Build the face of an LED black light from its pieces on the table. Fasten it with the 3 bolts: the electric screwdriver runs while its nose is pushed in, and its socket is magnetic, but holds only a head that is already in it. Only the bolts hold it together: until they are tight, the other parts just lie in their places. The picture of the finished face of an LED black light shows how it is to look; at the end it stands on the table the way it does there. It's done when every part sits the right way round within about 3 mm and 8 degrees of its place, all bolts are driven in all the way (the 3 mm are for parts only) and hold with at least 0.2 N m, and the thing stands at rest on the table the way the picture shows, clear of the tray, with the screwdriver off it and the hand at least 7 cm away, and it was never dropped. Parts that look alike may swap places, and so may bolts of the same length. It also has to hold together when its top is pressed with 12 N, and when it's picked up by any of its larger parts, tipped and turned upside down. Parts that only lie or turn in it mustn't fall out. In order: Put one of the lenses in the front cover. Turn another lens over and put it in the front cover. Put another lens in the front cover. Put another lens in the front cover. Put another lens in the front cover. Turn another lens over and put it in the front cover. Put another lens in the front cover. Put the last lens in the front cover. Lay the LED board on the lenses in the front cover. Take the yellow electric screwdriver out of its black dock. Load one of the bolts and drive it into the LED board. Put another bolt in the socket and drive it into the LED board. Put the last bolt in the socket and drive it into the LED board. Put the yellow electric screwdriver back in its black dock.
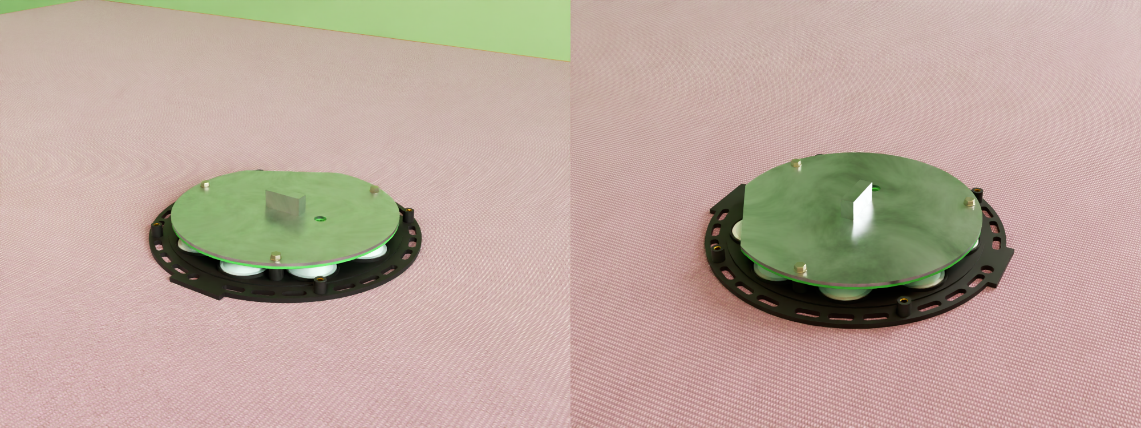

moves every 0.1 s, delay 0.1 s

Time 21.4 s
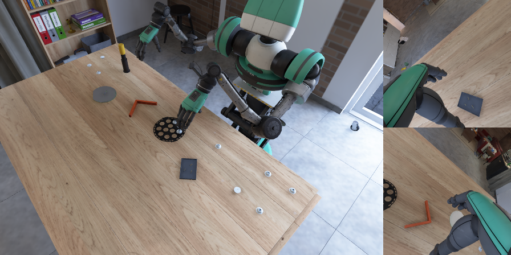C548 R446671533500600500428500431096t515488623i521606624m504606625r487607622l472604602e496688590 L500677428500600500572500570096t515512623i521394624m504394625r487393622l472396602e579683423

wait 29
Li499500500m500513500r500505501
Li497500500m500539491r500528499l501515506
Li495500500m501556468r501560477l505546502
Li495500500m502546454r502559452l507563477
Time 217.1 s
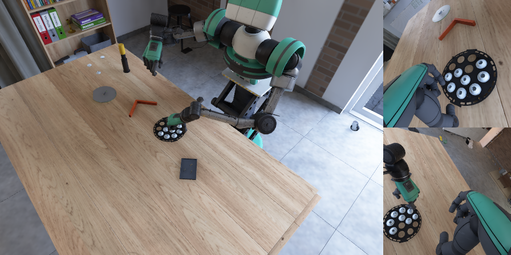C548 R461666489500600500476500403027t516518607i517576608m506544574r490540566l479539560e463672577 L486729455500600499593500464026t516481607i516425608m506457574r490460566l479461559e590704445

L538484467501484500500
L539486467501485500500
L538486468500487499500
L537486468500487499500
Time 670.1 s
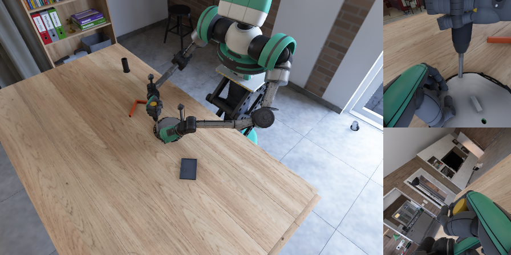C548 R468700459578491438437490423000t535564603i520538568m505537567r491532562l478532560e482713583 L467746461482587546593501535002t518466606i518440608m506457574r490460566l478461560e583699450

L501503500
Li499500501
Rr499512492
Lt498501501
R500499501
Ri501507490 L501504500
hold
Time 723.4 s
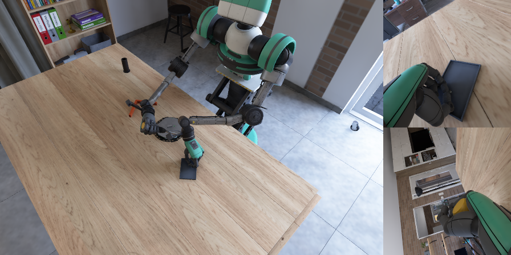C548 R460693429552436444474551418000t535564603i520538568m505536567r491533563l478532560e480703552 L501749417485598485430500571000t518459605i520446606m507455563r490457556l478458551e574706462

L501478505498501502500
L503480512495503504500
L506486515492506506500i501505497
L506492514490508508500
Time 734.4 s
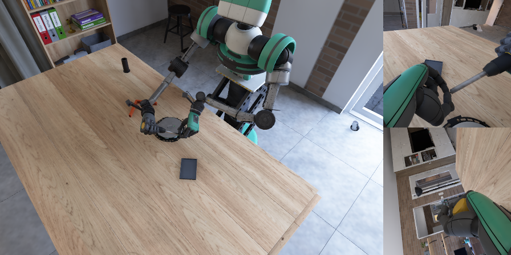C548 R460693429553436444474551418000t535564603i520538568m505537567r491533563l478532560e480703552 L486732448434569470468510594000t519459606i519446607m507455563r490457556l478458551e589707456

L500499502489492498500
L499499502490493498500
L499500501490493497500e486504513
L500500501489493497500e488508517
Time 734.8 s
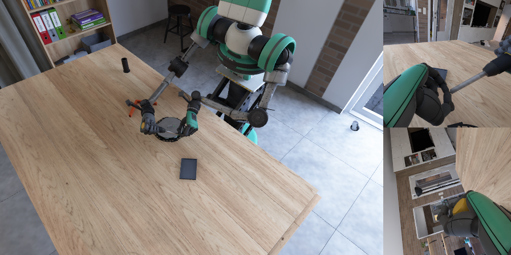C548 R460693429553436444475551418000t535564603i520538568m506536567r491533563l478532560e480703552 L486732448441566453458525587000t519459606i519446607m507455563r490457556l478458551e582708460

L500500501489493497500t500494496e489509519
Rr499511490 L500500501492494498500
L500499500496497499500
hold
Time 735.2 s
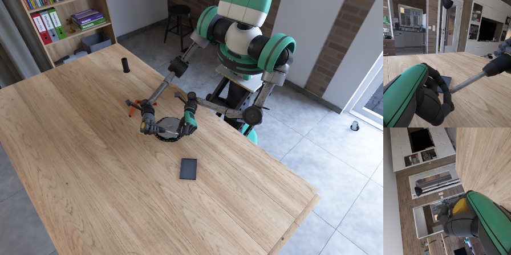C548 R460693429553436444475551418000t535564603i520538568m506536567r491533563l478532560e480703552 L486732447449561439452539579000t519459606i519446607m507455563r490457556l478458551e577711467

hold
hold
Ri501506489
Rr498510490
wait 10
Ri500507490
hold
Lt500495497i501504498
Rl501510489 Lt500496497
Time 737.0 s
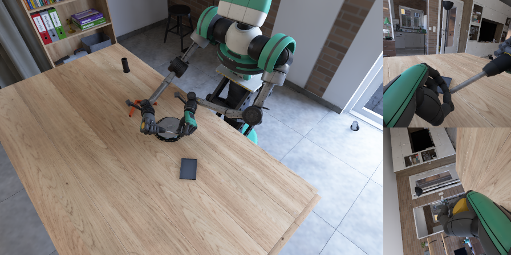C548 R460693429553436444475551418000t535564603i520538568m506536567r491533563l478532560e480703552 L486732447449561439452539579000t519459606i519446607m507455563r490457556l478458551e577711467

L501500501t500497498i501503499
Rm499508493 L502501501i500502499m500500501r500501501
L504502501l501501501
L505503501t500498499m500500502r500501502
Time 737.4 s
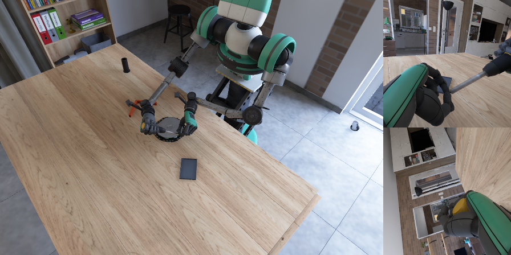C548 R460693429553436444475551418000t535564603i520538568m505536567r491533563l478532559e480703552 L487732447449561439452539579000t519459606i519446607m507455563r490457556l478458551e578711467

L505503502m500500502l501501502e505504504
L505502502m500501502r500500502
Rr499511490 L503501502t499499500i500501500m500501502e504505505
Lr500501501l500500501
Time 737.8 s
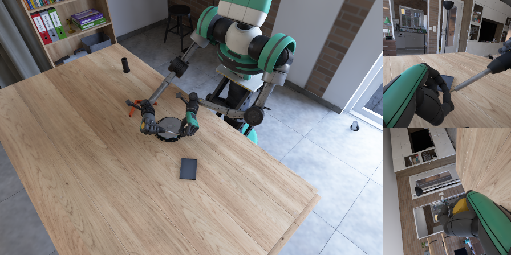C548 R460693429552436444475551418000t535564603i520538568m505536567r491533563l478532559e480703552 L489733448449561439452539579000t519458606i519447607m507456566r490458559l479459553e580713468

Lm500500502r500501501
Lt500499499
hold
Li500501499
hold
Ll500501501
Rm500508494 Li500501500
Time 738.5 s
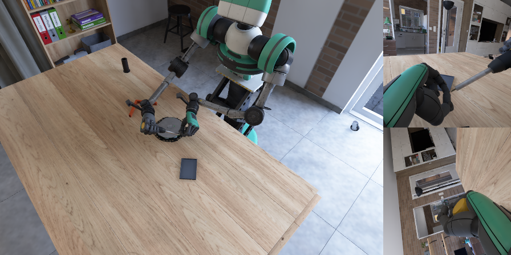C548 R460693429553436444474551418000t535564603i520538568m505536567r491533563l478532559e480703552 L489734448449561439452539579000t518458606i519447607m507456567r490459560l478460555e580713468

hold
Lr500500501
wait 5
Rl502510489
hold
hold
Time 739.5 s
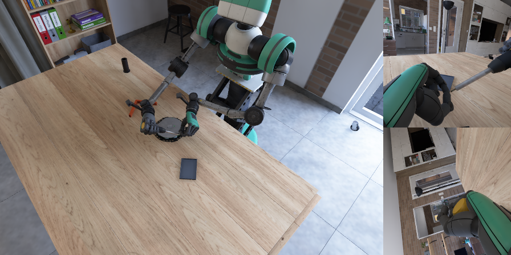C548 R460693429553436444474551418000t535564603i520538568m505536567r491533563l478532559e480703552 L489734448449561439452539579000t518458606i519447607m507456567r490459561l478460555e580713468

hold
Rm500508493
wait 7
Rl501510490
hold
hold
hold
Rm499508494
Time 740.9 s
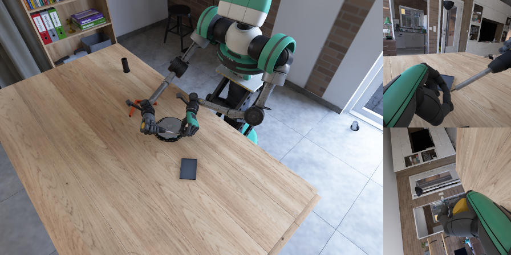C548 R460693429553436444474551418000t535564603i520538568m505536567r491533563l478532560e480703552 L489734448449561439452539579000t518458606i519447607m507456567r490459561l478460555e580713468

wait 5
Ri501507490
hold
hold
Rm500508493
hold
Rr498510490
hold
hold
hold
hold
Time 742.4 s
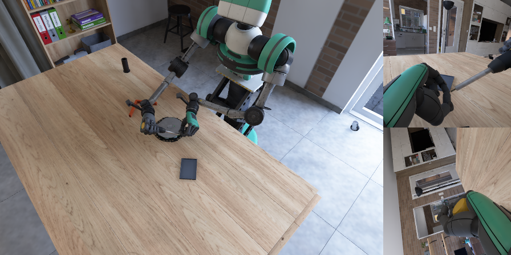C548 R460693429553436444474551418000t535564603i520538568m506536567r490533563l478532560e480703552 L489734448449561439452539579000t518458606i519447607m507456567r490459561l478460555e580713468

hold
hold
hold
Rm499508493
hold
hold
Ri500507490
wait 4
Rr499511490
